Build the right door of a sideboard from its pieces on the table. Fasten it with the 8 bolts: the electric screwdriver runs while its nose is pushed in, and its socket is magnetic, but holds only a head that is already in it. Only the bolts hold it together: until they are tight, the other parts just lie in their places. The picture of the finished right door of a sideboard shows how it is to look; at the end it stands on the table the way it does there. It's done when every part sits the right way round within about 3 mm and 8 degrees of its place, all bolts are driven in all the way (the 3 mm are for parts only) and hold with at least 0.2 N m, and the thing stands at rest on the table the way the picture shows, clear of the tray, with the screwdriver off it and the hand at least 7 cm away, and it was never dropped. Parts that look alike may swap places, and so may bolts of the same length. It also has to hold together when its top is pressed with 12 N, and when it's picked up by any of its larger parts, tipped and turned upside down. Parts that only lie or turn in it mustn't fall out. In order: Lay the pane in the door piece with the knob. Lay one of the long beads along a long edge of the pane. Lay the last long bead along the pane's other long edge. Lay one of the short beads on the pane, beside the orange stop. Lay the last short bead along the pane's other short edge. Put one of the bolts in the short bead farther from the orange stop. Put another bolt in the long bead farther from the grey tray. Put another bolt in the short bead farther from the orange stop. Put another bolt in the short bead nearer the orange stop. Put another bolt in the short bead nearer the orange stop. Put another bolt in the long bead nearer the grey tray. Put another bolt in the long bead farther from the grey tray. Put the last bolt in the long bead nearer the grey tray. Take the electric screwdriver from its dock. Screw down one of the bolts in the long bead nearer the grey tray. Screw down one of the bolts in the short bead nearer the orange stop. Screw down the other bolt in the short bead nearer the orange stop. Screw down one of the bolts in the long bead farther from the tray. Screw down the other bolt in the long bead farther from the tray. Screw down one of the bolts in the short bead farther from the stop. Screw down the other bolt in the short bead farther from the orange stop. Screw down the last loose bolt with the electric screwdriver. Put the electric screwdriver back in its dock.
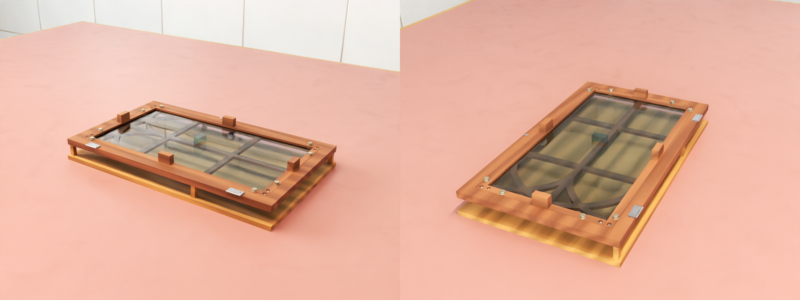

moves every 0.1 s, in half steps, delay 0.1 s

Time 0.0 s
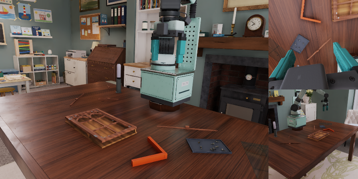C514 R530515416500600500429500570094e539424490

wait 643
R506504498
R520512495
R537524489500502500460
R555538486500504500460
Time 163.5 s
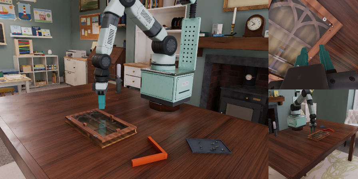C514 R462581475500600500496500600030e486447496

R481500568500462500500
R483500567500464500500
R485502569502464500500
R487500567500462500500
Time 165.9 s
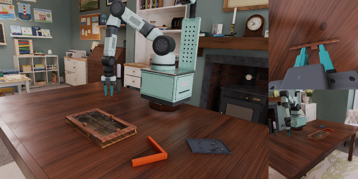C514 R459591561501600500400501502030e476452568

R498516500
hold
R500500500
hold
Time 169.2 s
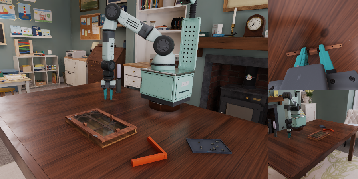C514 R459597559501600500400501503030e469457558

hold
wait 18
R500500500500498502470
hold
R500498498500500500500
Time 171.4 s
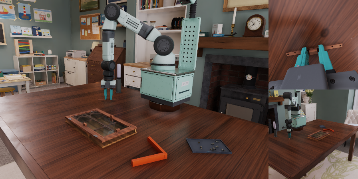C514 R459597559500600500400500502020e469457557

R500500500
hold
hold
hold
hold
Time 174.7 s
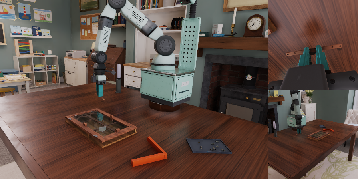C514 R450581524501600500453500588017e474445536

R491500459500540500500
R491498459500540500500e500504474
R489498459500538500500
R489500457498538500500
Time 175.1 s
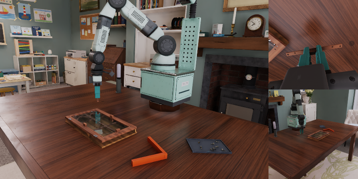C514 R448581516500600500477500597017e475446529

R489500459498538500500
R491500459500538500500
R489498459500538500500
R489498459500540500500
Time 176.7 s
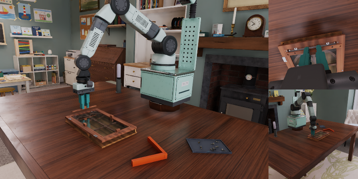C514 R439584477500600500571500570017e478456497

R498518498
hold
hold
hold
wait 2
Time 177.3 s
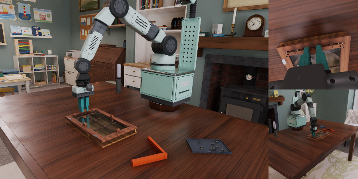C514 R439587476500600500571500570017e477459495

hold
hold
hold
hold
hold
hold
hold
R500500500500502498500
hold
R500500500500500500500
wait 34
R502502500504500496500
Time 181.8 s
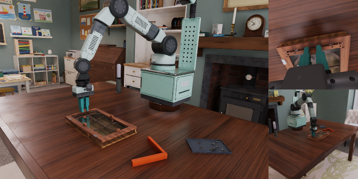C514 R439587476501600500571500570017e477459495

R504506500506500494500
R502508500
R500508500
R498506498
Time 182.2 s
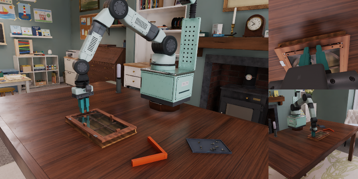C514 R439589476503600502571496570017e477461494

R498504498
R498504498498500502500
R500504500496500504500
R498504500
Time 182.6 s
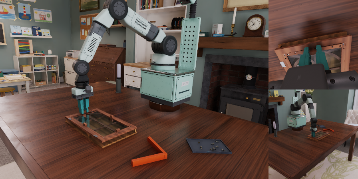C514 R439589476502600501571498570017e477462494

R498504502498500502500
hold
R500502500
R502502500500500500500
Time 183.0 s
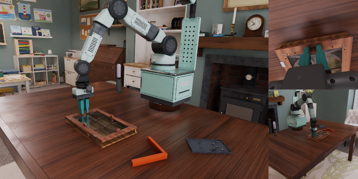C514 R439590476501600500571500570017e476461495

hold
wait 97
R500502500500500500515
R500502500500500500513
hold
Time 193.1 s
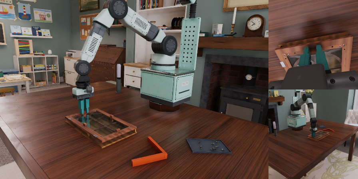C514 R439590476500600500571500570023e476461495

hold
R500496500
R502480498
R514466493500496500500
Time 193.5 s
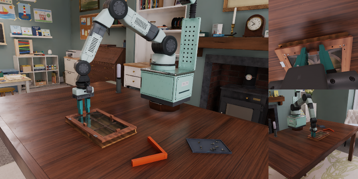C514 R439589476500600500571500570030e476461495

R539462479500490500500
R562468463500484500500
R573482457500474500500
R577492454500466500500
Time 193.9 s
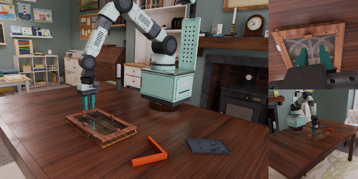C514 R448582471500600500565500576030e482454493

R575498456500462498500
R567500459500460498500
R567500461500460500500
R563500461500462500488
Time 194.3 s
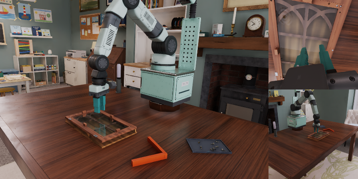C514 R463582462501600500541500591030e490451487

R563500461500462500500
R565502461500462500500
R567502461500460500500
R566502463500460500500
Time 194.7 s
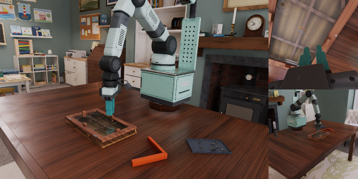C514 R477582454500600500514500599018e497449482

R566500465500462500500
R568500465500462500500
R568500463500462500500
R568500465500460500500
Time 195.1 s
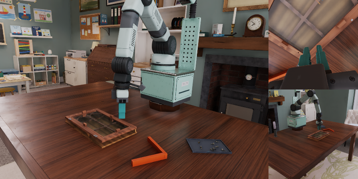C514 R491582446500600500485500599018e505449476

R568500467500462500500
R568500467500462500500
R568500469500462500500e531504482
R570500469500460500500
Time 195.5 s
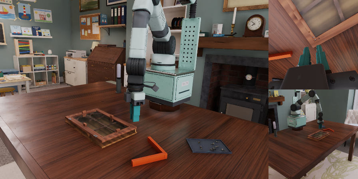C514 R505582439500600500458500591018e513449471

R570500469500462500500
R572500469500460500500
R570500471500460500500
R572502471500460500500
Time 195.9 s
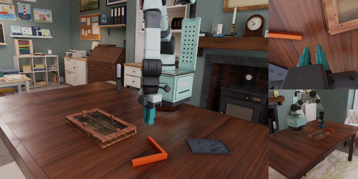C514 R518582433500600500437500577018e521449467

R572502471500462500500
R570502473500462500500
R570500475500462498500
R572500475500460498500
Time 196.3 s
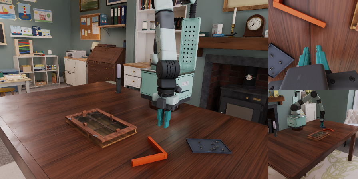C514 R535583427500600500415500553018e529451464

R572500475500460500500
R574502475500462500500
R576504472500462500500
R580508470500464500500
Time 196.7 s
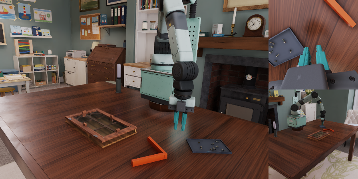C514 R550583421500600500404500527018e536453461

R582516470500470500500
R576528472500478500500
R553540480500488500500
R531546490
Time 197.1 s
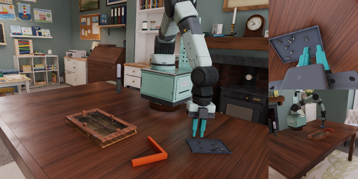C514 R567587415500600500400500507018e545460457

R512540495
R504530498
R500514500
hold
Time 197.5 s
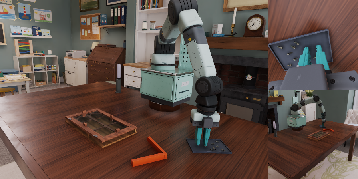C514 R569594415500600501400500507018e549467453

R500500500
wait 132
R500496500
R500484500
R500468500500500500532
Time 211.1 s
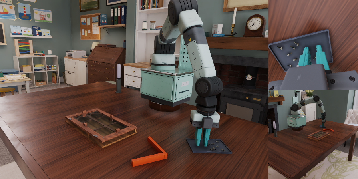C514 R569595415500600500400500507018e549467453

R500450500
R500444500e483460519
R500446500
R500454500
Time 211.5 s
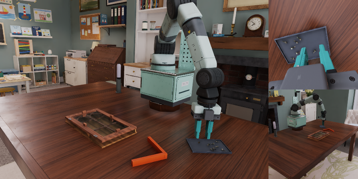C514 R569586415500600500400500507037e547460456

R500466500
R498478500
R500488500
R500496500
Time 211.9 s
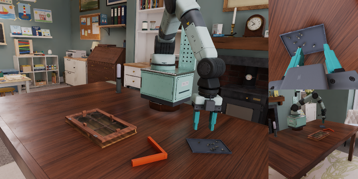C514 R569578415500600500400500507050e545455459

hold
hold
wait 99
R500494500500502500500
R502480500500506500500
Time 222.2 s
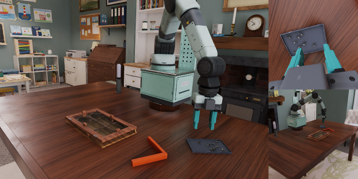C514 R569577415500600500400500507050e545455459

R506470500500516500500
R514476501500528500500
R520490501500536500500
R524500500500536500500
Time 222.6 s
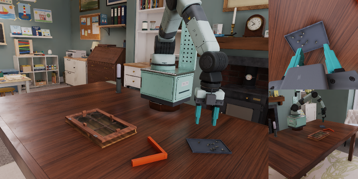C514 R571573415500600500402500519050e547452461

R524506498500538500468
R524512498500538500500
R522514498500540500500
R522514498500538500500
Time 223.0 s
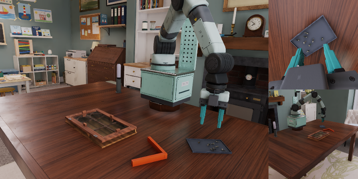C514 R576574414500600500412500548043e553452461

R522516498500538500500
R522516498498538500500
R520516499498538500500
R518516501500538500500
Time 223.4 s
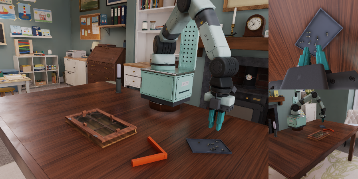C514 R581577414500600500429500570018e559455461

R518518501500538500500
R518520501500538500500
R518520499500538500500
R516520499500538500500
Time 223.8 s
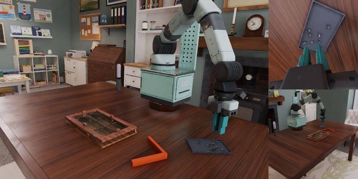C514 R585581414500600500452500588018e565457460

R514522499500540500500
R512524499498540500500
R512528499498536500500
R508536499500526500500
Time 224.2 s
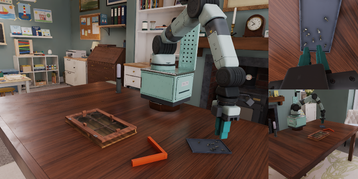C514 R587586414500600500479500598018e571461460

R506540500500518500500
R502538500
R502526500
R500514500
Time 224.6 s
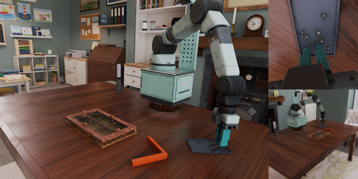C514 R588594414500600500490500599018e574467458

hold
hold
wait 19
R500500500500500500493
R500502502
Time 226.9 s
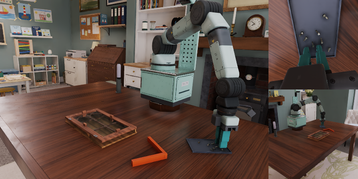C514 R588595414500600500489500599018e575469457

R500504502500498500500
R500506502
R500508500
R500508500
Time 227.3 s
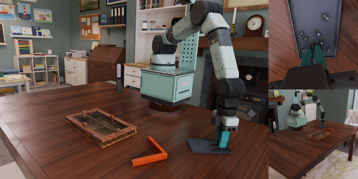C514 R588596414500600500488500599011e575469457

R500506500
R500504500
R500504500
R500502500500500500489
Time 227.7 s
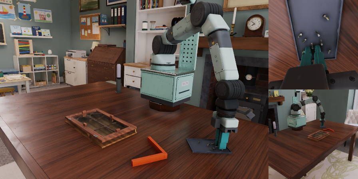C514 R588597414500600500488500599011e575470457

hold
hold
hold
hold
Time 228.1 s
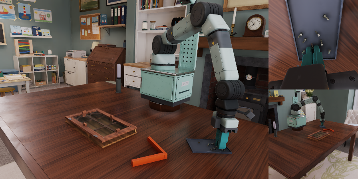C514 R588597414500600500488500599006e575470457

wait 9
R500498502
R500482502e488484503
R496460500500500498500
R482440501502502496500
R465434509502506494500
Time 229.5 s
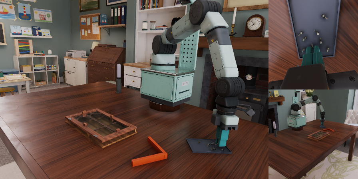C514 R588593414500600500488500599006e573467457

R437444517501510488500
R417460522501514482500
R401474521500520478500
R399486521502522476500
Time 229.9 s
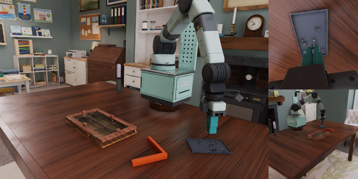C514 R576582417508600500495500600006e558455460

R399494523500522474500
R402494525498522474500
R402494525498522474500
R400494527496522474500
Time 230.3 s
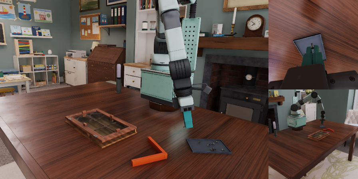C514 R555579422526597497511500599006e528452463

R400494527496522474500
R398496529494522474500
R402496533494522474500
R404496535492524476500
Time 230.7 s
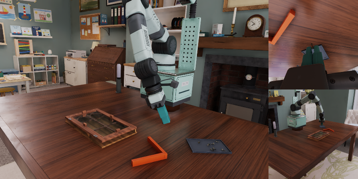C514 R534578428542590488527500596006e497456476

R406494537490524477500
R403496543490522477500e396542616
R405496547490522477500
R407496549488522477500
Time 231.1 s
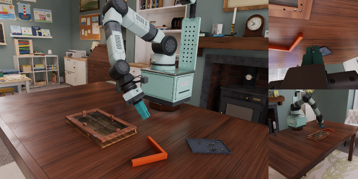C514 R514577436554580475543500590006e474463497

R407496551486524477500
R412496552486522479500
R410494557486522479500
R414494560484522479500
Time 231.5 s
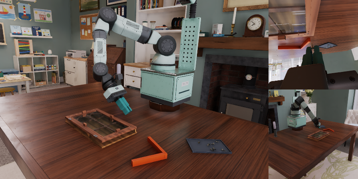C514 R495576447560568458557500582006e461472522

R416496562483522481500
R418498562483522481500
R417498566483522481500e497554600
R415498570483522481500
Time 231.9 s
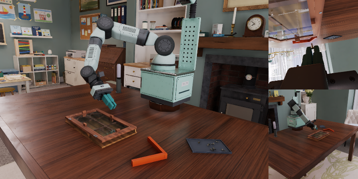C514 R479575458561555443568500573006e457482545

R421500566483520485500
R419504566485516487500
R428510559489512491500
R436520553494508494500
